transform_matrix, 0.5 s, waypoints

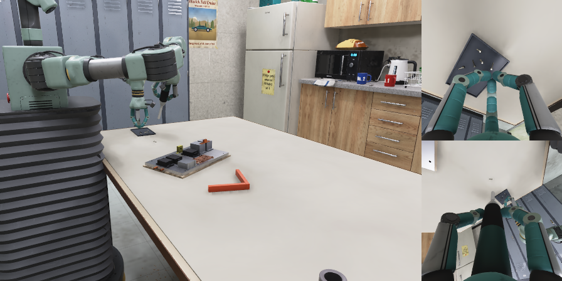R 490 -72 242, 5 60 -80, -41 74 53, 26, tips 0 -22 145, 22 13 146, -12 10 145. L 467 236 49, 0 0 -100, -43 -91 0, 5, tips 0 10 145, 8 -5 144, -10 -6 145. Base. Camera -10 -1335 421, 48 83 -27, 87 -50 1
right matrix: -0.912 -0.408 0.051 0.490 -0.300 0.745 0.596 -0.072 -0.281 0.528 -0.801 0.242; gripper: 0.026; thumb: 0.000 -0.022 0.145; index: 0.022 0.013 0.146; middle: -0.012 0.010 0.145
left matrix: 0.905 -0.425 0.000 0.467 -0.425 -0.905 0.002 0.236 -0.001 -0.002 -1.000 0.049; gripper: 0.005; thumb: 0.000 0.010 0.145; index: 0.008 -0.005 0.144; middle: -0.010 -0.006 0.145
base: 0.000 0.000 0.000

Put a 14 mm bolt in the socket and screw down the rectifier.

right matrix: -0.912 -0.408 0.050 0.490 -0.300 0.745 0.596 -0.072 -0.281 0.528 -0.801 0.243; gripper: 0.011; thumb: 0.001 0.007 0.128; index: -0.015 -0.009 0.118; middle: 0.019 -0.010 0.119
left matrix: 0.936 0.353 0.000 0.468 0.353 -0.936 0.004 0.232 0.001 -0.004 -1.000 0.046; gripper: 0.000; thumb: 0.000 -0.003 0.138; index: -0.008 0.004 0.134; middle: 0.007 0.004 0.134
